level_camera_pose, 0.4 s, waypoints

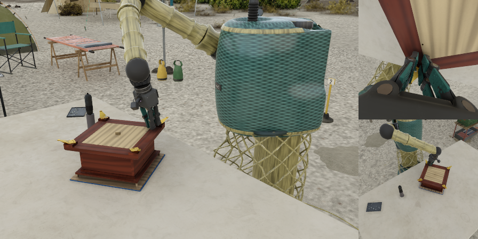R -109 494 1208, 18 96 22, -69 -4 72, 12. Base. Camera 661, 0 37 93, 100 1 0
R473624552518596522431496572012 B500500500

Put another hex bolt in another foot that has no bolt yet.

R470614554517596521432496573012
